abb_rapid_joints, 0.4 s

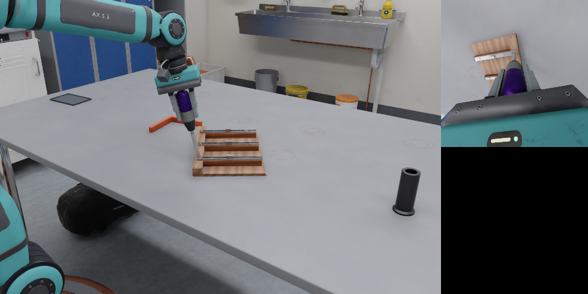R joints -12 -14 119 -9 68 -42, 530 70 156, 17 -11 -98, -82 53 -21, 35. Base. Camera 40 -858 526, 49 77 -41, 84 -54 -1
MoveAbsJ [-12.4,-14.3,118.5,-9.0,67.5,-42.2], vmax, fine, tool0;
g_MoveTo 35.1;
Set_base [0.0,0.0,0.0];

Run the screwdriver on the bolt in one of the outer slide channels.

MoveAbsJ [-6.6,-9.1,113.1,-0.4,75.8,-50.8], vmax, fine, tool0;
g_MoveTo 0.0;
